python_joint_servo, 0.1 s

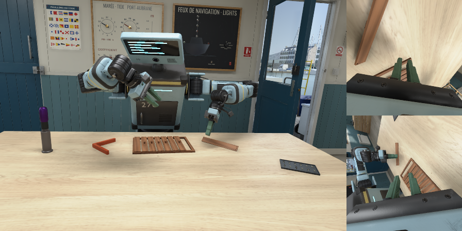R joints 129 19 -77 60 134 -89 -3, 575 -19 1033, -33 68 -66, 64 -36 -68, 24. L joints 130 78 -101 138 80 -60 -54, 426 257 845, 33 -31 -89, 82 -38 43, 14. Torso joints 313. Base. Camera 1498 -50 1194, -97 11 -23, 10 99 4
right.servo_j([2.254, 0.332, -1.340, 1.049, 2.334, -1.554, -0.048])
right.gripper.move(0.024)
left.servo_j([2.265, 1.360, -1.757, 2.402, 1.390, -1.054, -0.951])
left.gripper.move(0.014)
torso.move(0.313)
base.move(0.000, 0.000, 0.000)

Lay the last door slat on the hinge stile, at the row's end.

right.servo_j([2.254, 0.332, -1.340, 1.049, 2.334, -1.555, -0.048])
left.servo_j([2.230, 1.578, -1.746, 2.384, 1.475, -0.946, -1.321])
